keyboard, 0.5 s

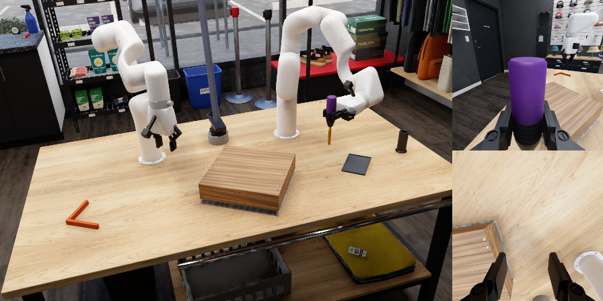R -264 705 1340, 0 100 -1, -87 0 49, 56. L 364 672 1447, -80 0 -61, -61 0 80, 36. Camera 946, -3 49 87, 100 6 0

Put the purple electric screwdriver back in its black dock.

R> a42 f17 s4 i1 L> d100 f1 w51 q5 x36
